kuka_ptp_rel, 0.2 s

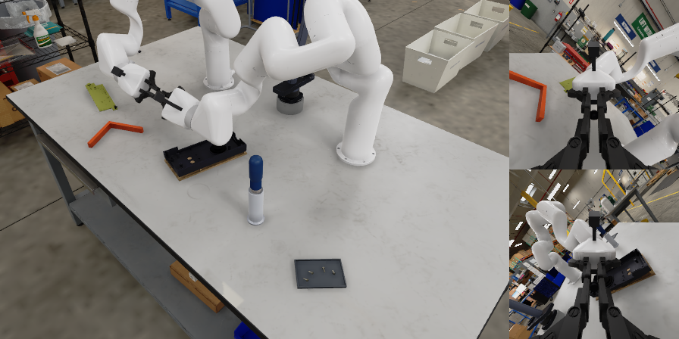R joints -7 24 -15 134 73 103 -115, 429 -216 160, 0 100 0, 71 0 -71, 12. L joints 1 36 38 121 113 58 -120, 429 -161 160, 0 -100 0, -71 0 71, 11. Camera 1011 800 818, -54 -52 -66, -70 72 0

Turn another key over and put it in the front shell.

R: GRIP(0.0)
L: PTP_REL {A1 0.38, A2 0.24, A3 0.05, A4 -0.42, A5 0.22, A6 -0.30, A7 -0.04}
